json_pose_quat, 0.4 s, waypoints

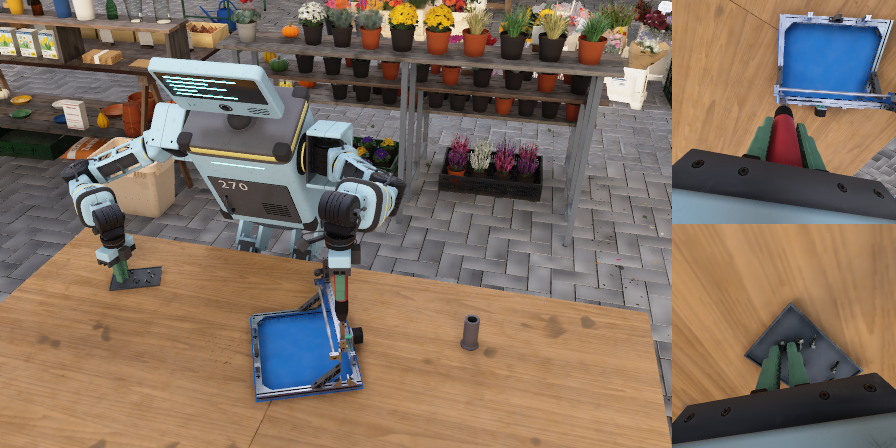R 396 -312 19, -1 0 -100, -98 18 1, 11. L 614 440 280, 5 1 -100, -96 -27 -5, 31. Base. Camera 1747 778 1190, -81 -25 -53, -28 96 -2
{"right": {"position": [0.396, -0.312, 0.019], "rotation": [0.004, 0.641, -0.767, -0.004], "gripper": 0.011}, "left": {"position": [0.614, 0.440, 0.280], "rotation": [0.018, -0.796, 0.605, -0.014], "gripper": 0.031}, "base": [0.000, 0.000, 0.000]}

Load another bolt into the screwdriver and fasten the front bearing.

{"right": {"position": [0.397, -0.312, 0.013]}, "left": {"rotation": [0.019, -0.796, 0.605, -0.015], "gripper": 0.000}}
